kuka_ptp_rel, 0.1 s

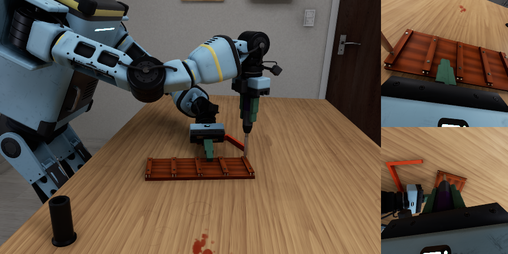R joints 91 7 -38 57 40 -110 -12, 642 -151 156, 1 1 -100, 64 -77 0, 30. L joints 73 5 -71 67 -96 32 -45, 532 -165 23, 17 -85 -50, -98 -19 -1, 0. Torso joints 420. Base. Camera 581 -1079 431, -11 94 -32, 99 12 1

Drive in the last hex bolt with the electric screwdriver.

R: PTP_REL {A1 -0.21, A2 0.03, A3 -0.06, A4 -0.19, A5 -0.09, A6 0.37, A7 -0.15}
R: GRIP(0.0)
L: PTP_REL {A1 0.00, A2 -0.02, A3 0.01, A4 -0.05, A5 0.03, A6 0.01, A7 -0.04}
L: GRIP(0.1)
